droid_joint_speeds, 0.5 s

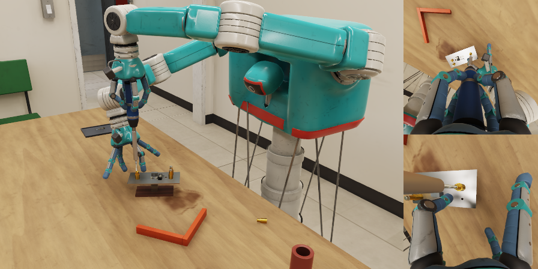R joints 64 28 -60 70 84 -78 119, 511 -73 812, -11 33 -94, 31 -89 -35, 85, tips 0 -49 123, 92 0 112, 0 49 123, -96 0 109. L joints 107 16 -84 53 -71 89 58, 519 -19 1022, -2 0 -100, 100 0 -2, 22, tips 0 15 120, 18 0 121, 0 -20 122, -17 0 122. Torso joints 422. Base. Camera 771 864 1315, -43 -82 -38, -89 46 1

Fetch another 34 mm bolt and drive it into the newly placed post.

[0.00, 0.00, 0.00, 0.00, 0.00, 0.00, 0.00, 0.32, 0.000, 0.000, 0.000, 0.000, 0.000, 0.000, 0.000, 0.000, 0.000, 0.000, 0.000, 0.000, 0.00, 0.00, 0.00, 0.00, 0.00, 0.00, 0.00, 0.94, 0.000, 0.000, 0.000, 0.000, 0.000, 0.000, 0.000, 0.000, 0.000, 0.000, 0.000, 0.000, 0.000, 0.000, 0.000, 0.000]
